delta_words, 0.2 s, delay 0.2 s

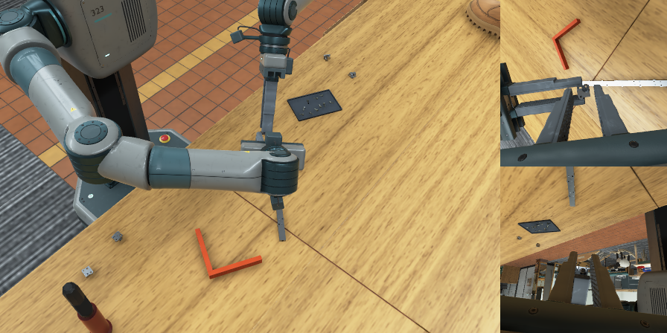R 41 803 703, -5 57 82, -100 -8 -1, 21. L 42 786 730, -8 82 -56, -5 56 83, 33. Base. Camera 1020, 0 79 61, 100 0 0

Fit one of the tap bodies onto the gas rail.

R right 0 close 21 L left 1 down 4 near 3 tipaway 0 B500500500
